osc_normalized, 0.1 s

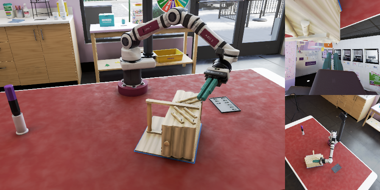R 534 171 203, 60 -70 -38, 78 62 8, 6. Camera 1202 -152 570, -88 15 -45, 18 98 -2

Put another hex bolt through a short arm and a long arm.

[0.040, -0.039, -0.036, -0.063, -0.022, -0.006, 1.00]
